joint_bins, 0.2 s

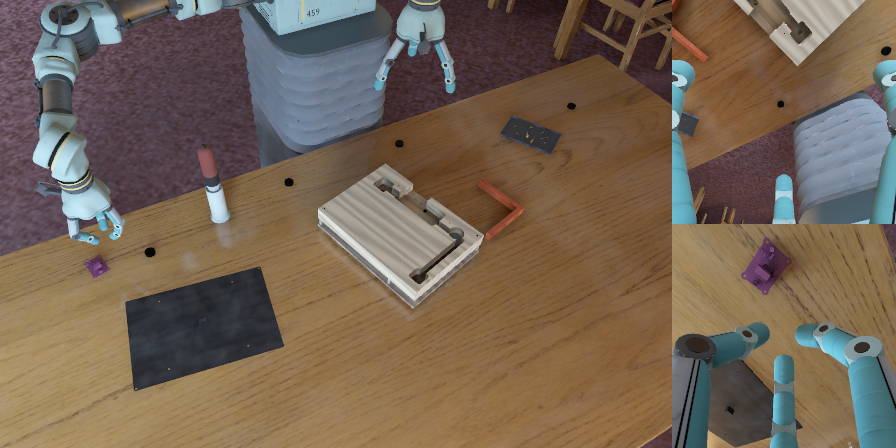R joints 109 85 -125 75 -110 89 29, 356 -665 111, -1 0 -100, -38 92 0, 25, tips 0 -22 147, 17 10 147, -17 10 147. L joints 112 16 -88 94 -108 118 -50, 452 18 358, 0 0 -100, 0 -100 0, 142, tips 0 82 147, 71 -41 147, -71 -41 147. Torso joints 355. Base. Camera 1208 -554 1002, -56 30 -77, 45 89 1

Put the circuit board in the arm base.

112 121 127 104 149 114 127 0 128 133 126 125 126 125 132 126 125 128 128 128 128 128 128 128 255 128 128 128 128 128 128 128 128 128 128 128 128 128
